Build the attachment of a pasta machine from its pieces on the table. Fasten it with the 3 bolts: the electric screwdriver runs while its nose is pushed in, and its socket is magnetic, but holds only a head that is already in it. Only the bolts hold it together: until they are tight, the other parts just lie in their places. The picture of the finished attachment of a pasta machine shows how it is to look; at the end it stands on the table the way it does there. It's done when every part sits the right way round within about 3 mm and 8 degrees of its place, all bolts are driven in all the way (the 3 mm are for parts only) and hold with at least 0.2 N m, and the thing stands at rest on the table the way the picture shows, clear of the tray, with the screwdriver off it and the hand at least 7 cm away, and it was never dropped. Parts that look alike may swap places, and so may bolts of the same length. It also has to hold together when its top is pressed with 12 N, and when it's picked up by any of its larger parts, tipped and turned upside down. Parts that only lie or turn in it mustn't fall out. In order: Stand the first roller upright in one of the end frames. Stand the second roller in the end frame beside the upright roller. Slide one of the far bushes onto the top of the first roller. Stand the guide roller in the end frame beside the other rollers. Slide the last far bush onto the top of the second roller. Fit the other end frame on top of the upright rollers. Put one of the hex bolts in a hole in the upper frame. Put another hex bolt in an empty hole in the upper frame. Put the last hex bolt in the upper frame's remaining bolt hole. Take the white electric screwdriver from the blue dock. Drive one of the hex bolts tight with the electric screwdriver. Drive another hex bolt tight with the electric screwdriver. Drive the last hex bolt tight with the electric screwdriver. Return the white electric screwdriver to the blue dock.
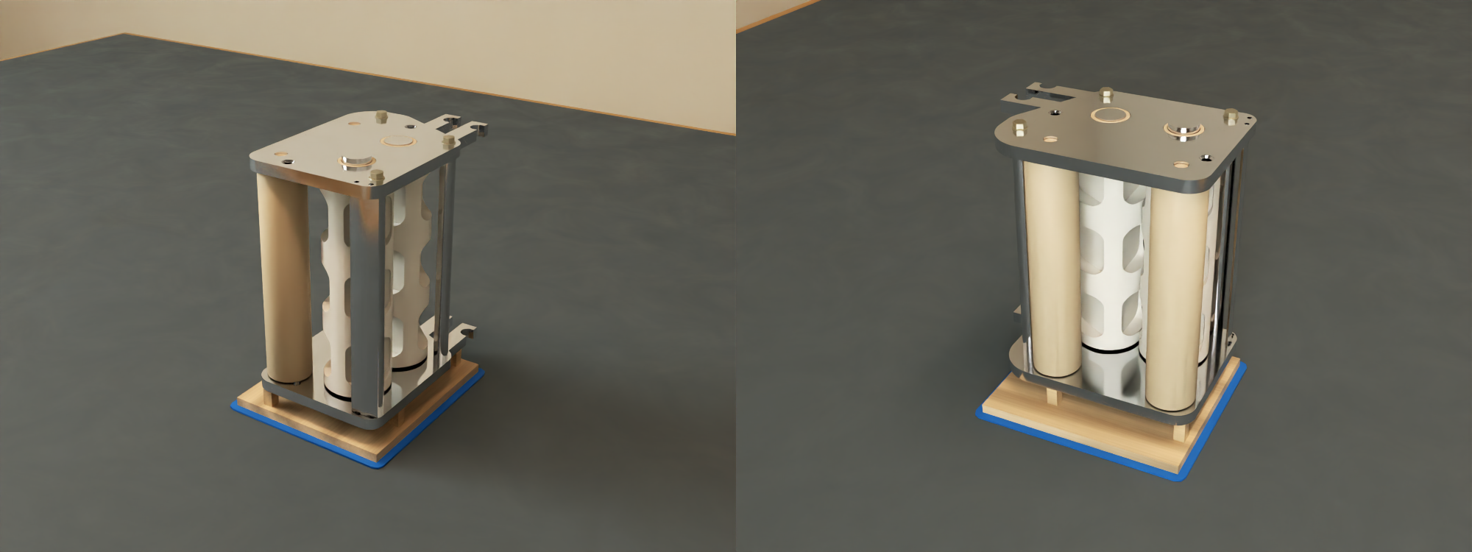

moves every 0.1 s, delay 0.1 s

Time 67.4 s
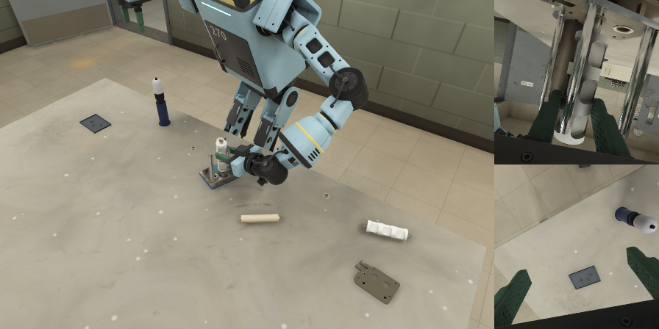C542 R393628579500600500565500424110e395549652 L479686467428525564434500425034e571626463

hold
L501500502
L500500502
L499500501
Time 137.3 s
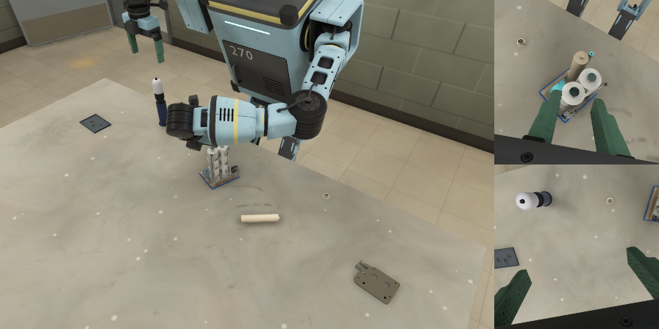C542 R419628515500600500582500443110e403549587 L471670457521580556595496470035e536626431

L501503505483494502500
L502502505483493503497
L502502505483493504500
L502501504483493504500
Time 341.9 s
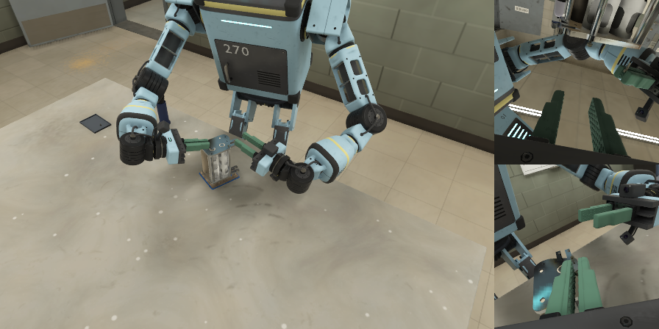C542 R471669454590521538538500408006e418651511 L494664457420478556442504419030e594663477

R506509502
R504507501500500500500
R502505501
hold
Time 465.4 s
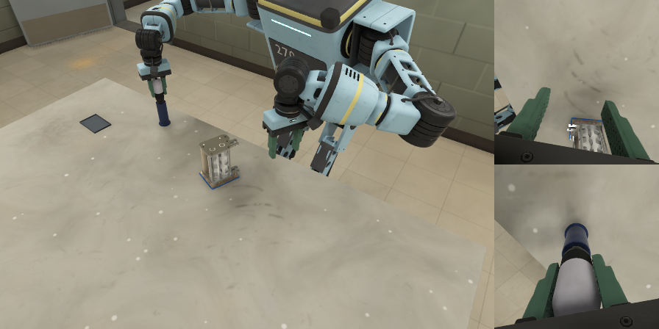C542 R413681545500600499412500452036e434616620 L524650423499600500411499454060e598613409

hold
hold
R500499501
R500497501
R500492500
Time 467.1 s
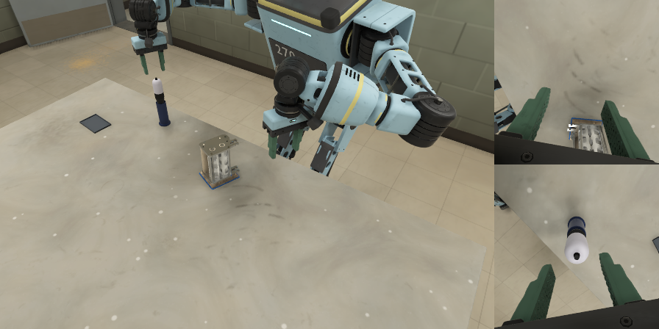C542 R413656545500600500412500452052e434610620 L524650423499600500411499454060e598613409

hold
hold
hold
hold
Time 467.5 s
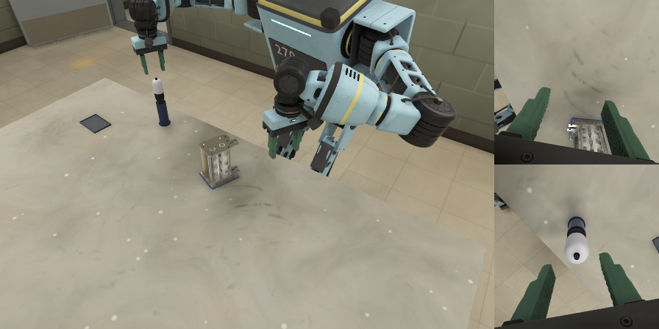C542 R413656545500600500412500452052e434610620 L524650423499600500411499454060e598613409

hold
hold
hold
hold
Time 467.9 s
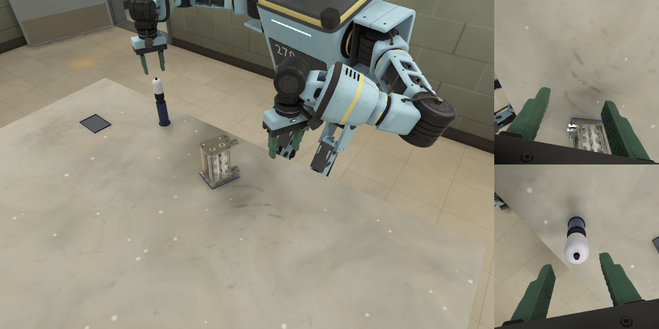C542 R413656545500600500412500452052e434610620 L524650423499600500411499454060e598613409

done
